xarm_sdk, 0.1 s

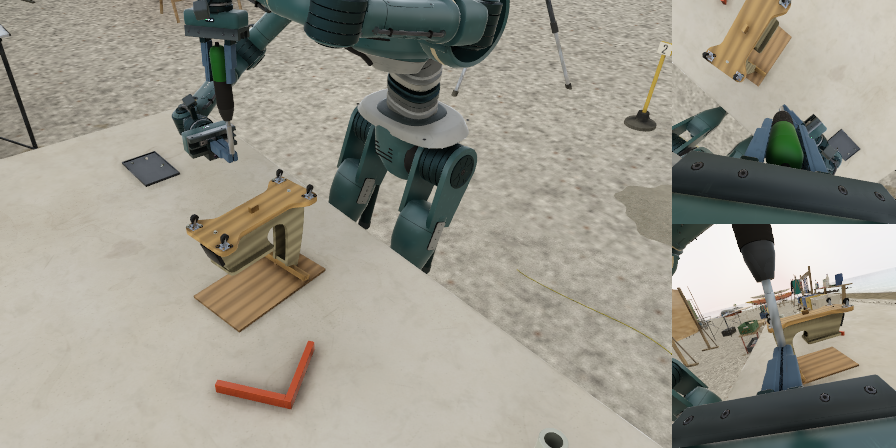R 419 -66 180, 1 100 0, 100 -1 1, 1. L 423 -58 362, 10 10 -99, 56 -83 -2, 34. Base. Camera 899 927 800, -49 -64 -60, -79 61 0
right.set_servo_cartesian([418.8, -66.4, 179.6, 55.4, -89.6, -146.0])
right.set_gripper_position(10)
left.set_servo_cartesian([423.3, -57.9, 362.2, -178.7, -8.0, 33.7])
left.set_gripper_position(260)
base.move(0.0, 0.0, 0.0)

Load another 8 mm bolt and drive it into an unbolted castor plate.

right.set_servo_cartesian([418.9, -66.4, 177.5, 35.6, -89.4, -126.2])
right.set_gripper_position(2)
left.set_servo_cartesian([423.6, -58.2, 360.4, -179.2, -7.9, 33.8])
left.set_gripper_position(0)
base.move(0.0, 0.2, 0.0)
